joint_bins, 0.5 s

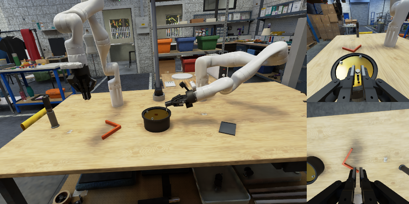R joints 0 20 5 93 -2 67 2, 491 -358 253, 0 0 -100, -7 -100 0, 8. L joints -43 80 -64 122 -27 19 131, 393 50 135, -7 -96 -28, -100 8 -3, 13. Camera 1205 -26 501, -92 -2 -40, 1 100 -7

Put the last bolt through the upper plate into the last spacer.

128 128 128 128 128 128 128 27 129 135 131 126 131 128 130 0
